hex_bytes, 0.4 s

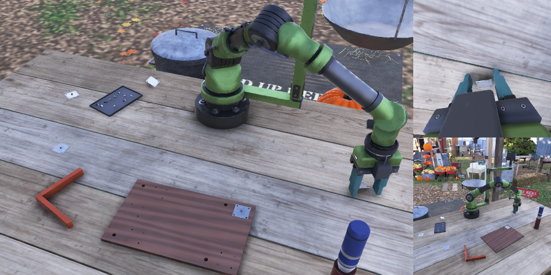R 378 719 671, 0 100 0, -100 0 -6, 50. Camera 1502, -1 64 77, 100 1 0

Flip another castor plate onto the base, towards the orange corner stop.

7FF80080480080080094D
